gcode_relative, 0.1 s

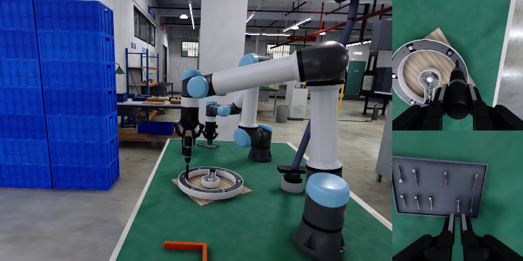R 380 -619 51, 0 0 -100, -86 52 0, 8. L 504 94 250, 2 0 -100, 100 0 2, 29. Camera 462 1150 542, 1 -97 -23, -100 -2 3

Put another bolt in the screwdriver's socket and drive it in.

T1 G91 G1 X-1.5 Y-0.8 Z-2.5 A0.0 B0.0 C0.0 S9.0
T2 G91 G1 X-0.5 Y0.0 Z-2.1 A0.0 B0.0 C0.0 S0.1
